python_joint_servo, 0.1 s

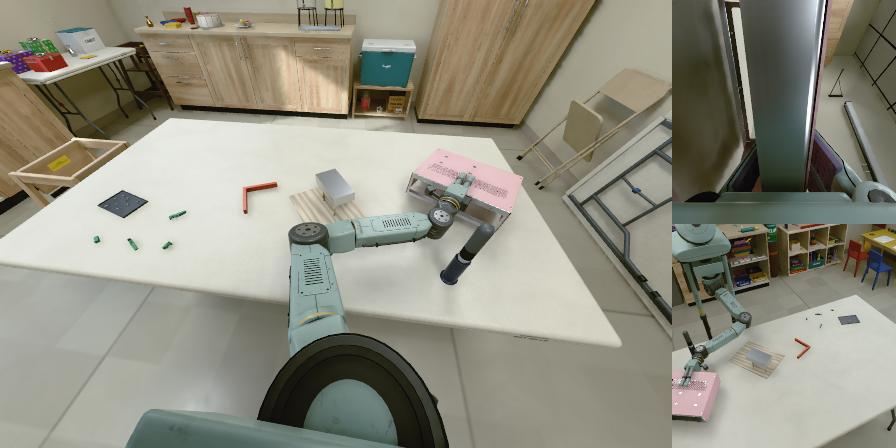R joints -26 68 95 97 28 -41 -5, 896 -339 117, 86 -51 2, -2 1 100, 5. Torso joints 621. Base. Camera 236 10 587, 65 9 -75, 13 -99 0
arm.servo_j([-0.461, 1.194, 1.667, 1.686, 0.480, -0.723, -0.093])
arm.gripper.move(0.005)
torso.move(0.621)
base.move(0.000, 0.000, 0.000)

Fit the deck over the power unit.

arm.servo_j([-0.464, 1.175, 1.654, 1.687, 0.532, -0.721, -0.110])
arm.gripper.move(0.000)
